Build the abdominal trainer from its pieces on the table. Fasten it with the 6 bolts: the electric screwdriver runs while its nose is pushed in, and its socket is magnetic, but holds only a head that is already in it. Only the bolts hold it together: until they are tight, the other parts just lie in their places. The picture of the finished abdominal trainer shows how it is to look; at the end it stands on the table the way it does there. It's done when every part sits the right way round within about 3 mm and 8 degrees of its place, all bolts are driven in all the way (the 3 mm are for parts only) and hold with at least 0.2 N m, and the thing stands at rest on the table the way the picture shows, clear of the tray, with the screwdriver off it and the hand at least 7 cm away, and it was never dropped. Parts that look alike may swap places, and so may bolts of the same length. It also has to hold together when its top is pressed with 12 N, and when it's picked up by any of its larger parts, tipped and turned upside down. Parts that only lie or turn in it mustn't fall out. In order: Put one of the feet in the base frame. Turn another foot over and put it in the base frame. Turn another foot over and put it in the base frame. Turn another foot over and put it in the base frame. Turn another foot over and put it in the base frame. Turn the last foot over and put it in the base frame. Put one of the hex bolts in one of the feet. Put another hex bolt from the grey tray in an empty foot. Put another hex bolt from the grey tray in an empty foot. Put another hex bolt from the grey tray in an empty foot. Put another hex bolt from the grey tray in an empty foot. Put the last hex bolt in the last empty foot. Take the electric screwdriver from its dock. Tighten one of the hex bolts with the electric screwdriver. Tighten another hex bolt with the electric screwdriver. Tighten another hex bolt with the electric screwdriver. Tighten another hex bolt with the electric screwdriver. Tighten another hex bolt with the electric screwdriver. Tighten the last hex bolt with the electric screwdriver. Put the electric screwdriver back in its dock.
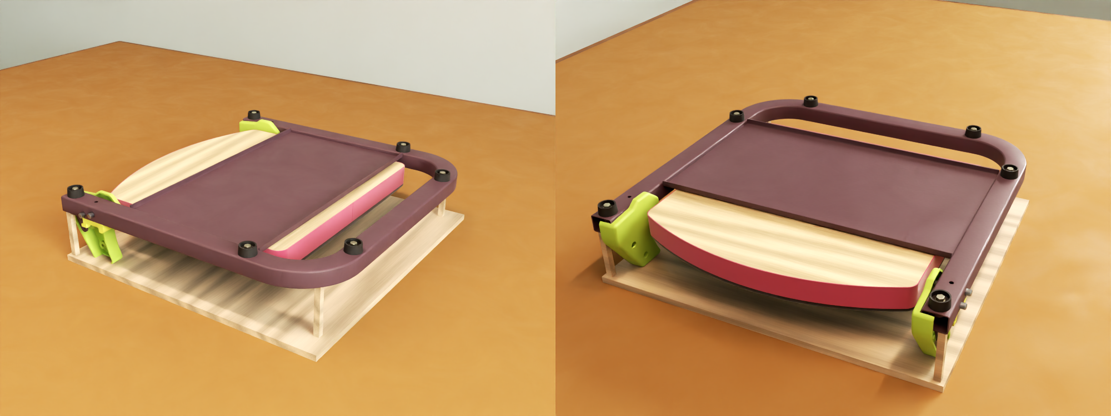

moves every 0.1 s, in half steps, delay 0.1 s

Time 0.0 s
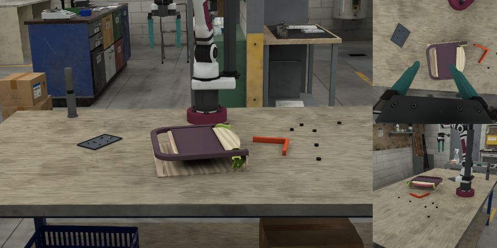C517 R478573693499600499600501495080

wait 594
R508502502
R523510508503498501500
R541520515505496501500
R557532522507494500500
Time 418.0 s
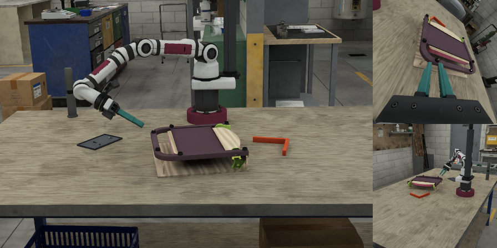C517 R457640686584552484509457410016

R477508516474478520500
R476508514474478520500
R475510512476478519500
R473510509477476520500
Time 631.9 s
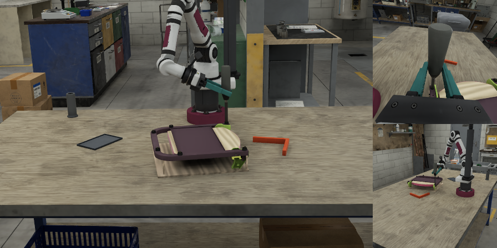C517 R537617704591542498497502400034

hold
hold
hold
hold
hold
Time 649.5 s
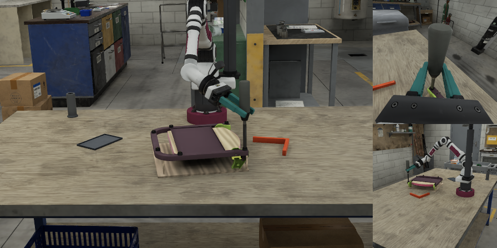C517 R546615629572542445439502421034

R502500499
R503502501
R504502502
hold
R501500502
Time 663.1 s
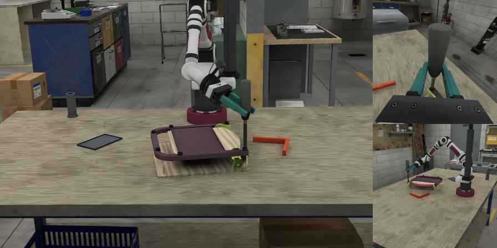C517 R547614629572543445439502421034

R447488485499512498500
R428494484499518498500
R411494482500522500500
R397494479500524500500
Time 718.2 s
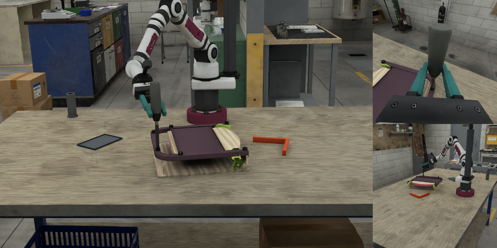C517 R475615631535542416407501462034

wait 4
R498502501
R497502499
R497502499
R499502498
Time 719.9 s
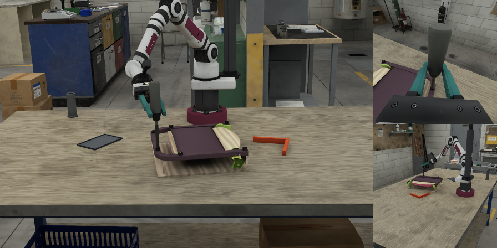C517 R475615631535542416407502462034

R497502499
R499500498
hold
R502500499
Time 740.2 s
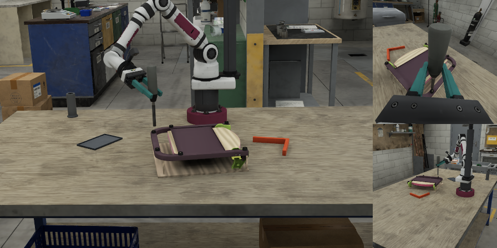C517 R471611677566542438431501428034

R497504502
R495506503
R497506502
R497506502
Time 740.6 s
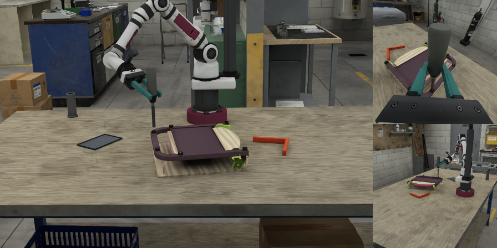C517 R471612677566542438431501428034

R497506502
R498506501
hold
hold
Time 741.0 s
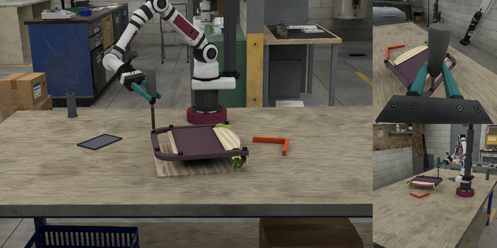C517 R470613678566542438431501428034

R500500500
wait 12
R498500501
R498502501
hold
hold
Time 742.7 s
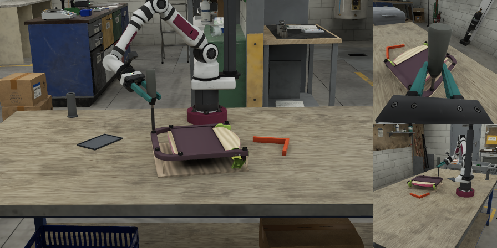C517 R470614678566542438431501428034

R500502500
hold
hold
R498500501
R498502501
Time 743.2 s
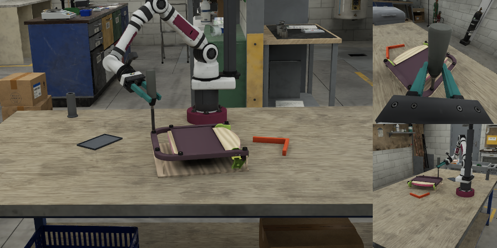C517 R470614678566542438431501428034

hold
R500502500
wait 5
R500504500
R500506500
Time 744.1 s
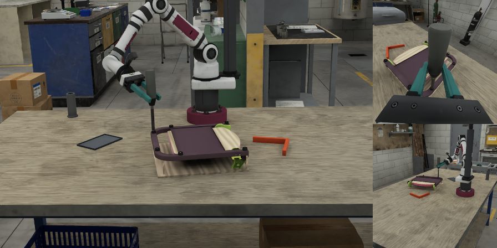C517 R470615678566541438431501428034

R502506499
R503506501
R503508501
hold
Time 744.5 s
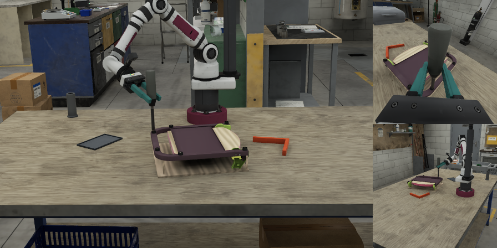C517 R470615678566542437431501428034

R502508499
R503506501
hold
R505506501
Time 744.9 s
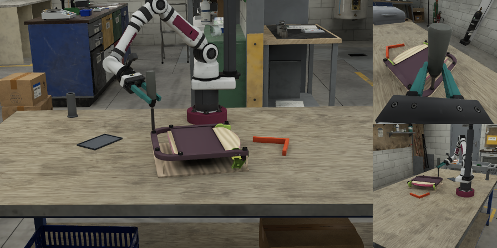C517 R470615678566542437431501428034

hold
R505504501
R503502501
hold
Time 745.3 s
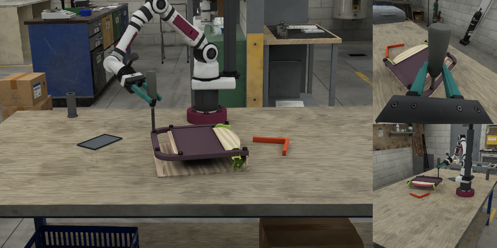C517 R470615678566542437431500428034

hold
R503504501
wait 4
R503502501
hold
R503502501
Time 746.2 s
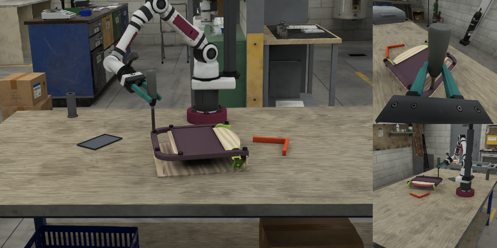C517 R470615678566542437431501428034

R503502501
R503500501
R503500501
R503500501
hold
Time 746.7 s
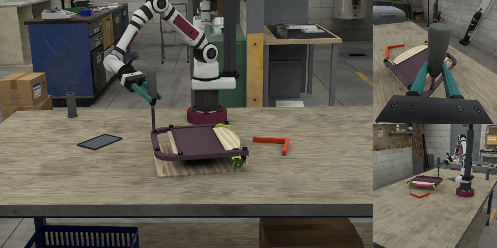C517 R471614678566542437431501428034

hold
R500500500
hold
hold
hold
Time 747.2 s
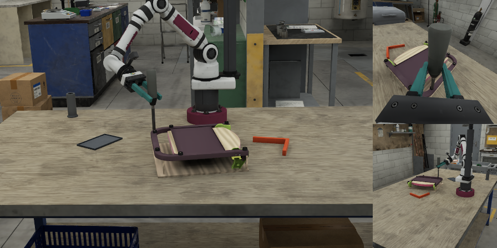C517 R471614678566542437431501428034

hold
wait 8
R502500499
R503502498
hold
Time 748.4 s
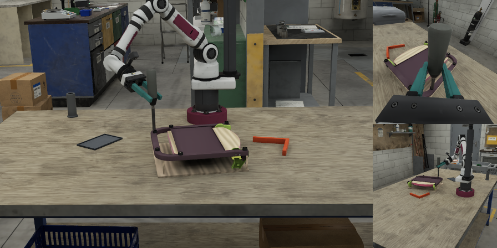C517 R471614678566542438431501428034

R503502498
hold
hold
hold
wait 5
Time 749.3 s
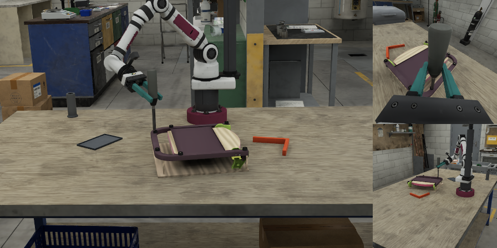C517 R471614678566542438431501428034

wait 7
R499500498
hold
hold
R497502499
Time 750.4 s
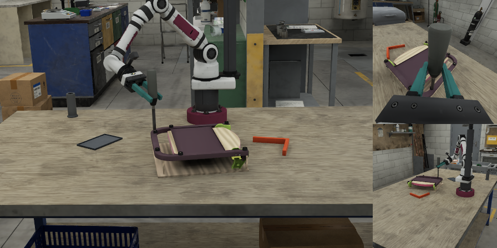C517 R471614678566542438431502428034

R497500499
R496500500
R496500500
R497502499
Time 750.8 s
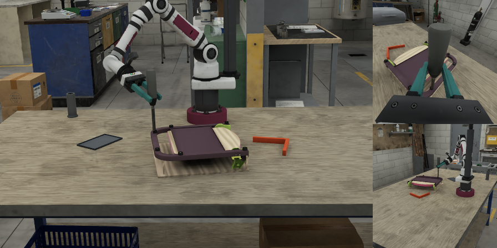C517 R470614678566541438431502428034

hold
R501500497
hold
R502500499
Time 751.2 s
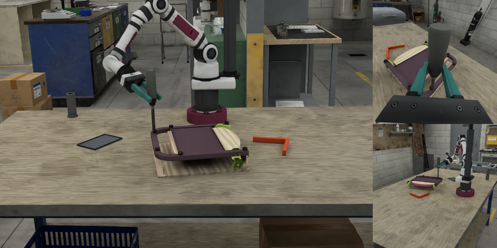C517 R470614677566542438431502428034

R501500502
hold
R499500503
R499502503
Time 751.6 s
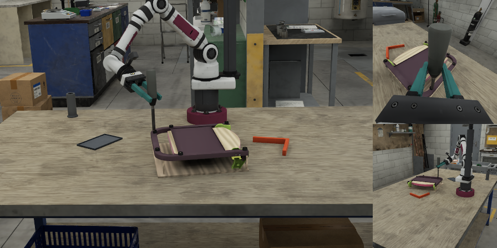C517 R471614678566542437431501428034

R498502501
hold
R497500499
R499500498
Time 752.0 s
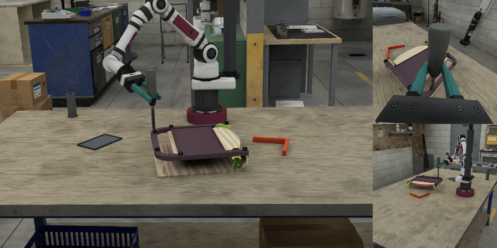C517 R470614678566541438431502428034

hold
hold
hold
hold
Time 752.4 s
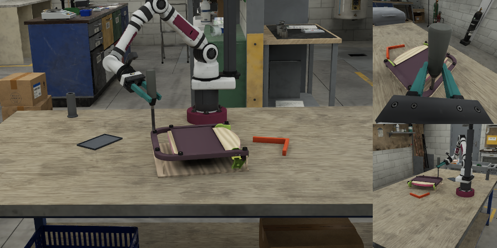C517 R470614678566541438431502428034

hold
hold
hold
hold
hold
hold
hold
hold
hold
R500500500500500500500
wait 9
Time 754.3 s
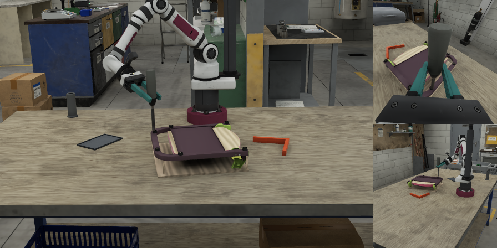C517 R470614678566541438431502428034

hold
hold
hold
hold
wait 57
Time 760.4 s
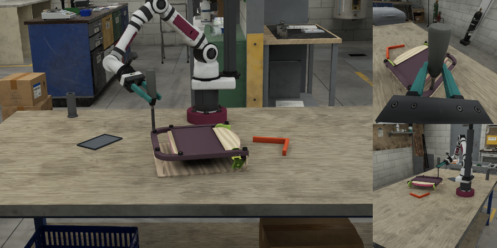C517 R470614678566541438431502428034

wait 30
R500498500
hold
R500496500
hold
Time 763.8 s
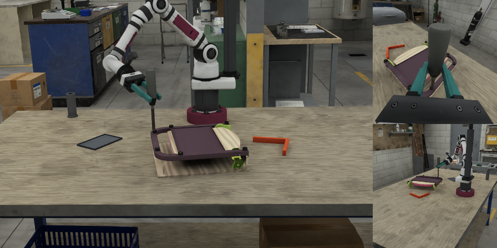C517 R470614678566542438431502428034

hold
hold
hold
hold
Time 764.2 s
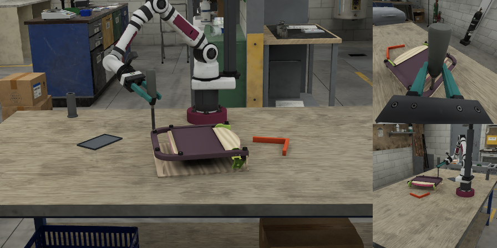C517 R470614678566542438431502428034

hold
hold
hold
hold
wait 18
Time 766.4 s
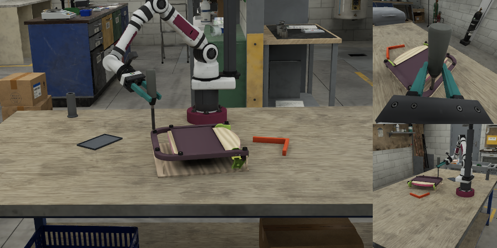C517 R470614678566542438431502428034

hold
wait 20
R500498500
R500496500
hold
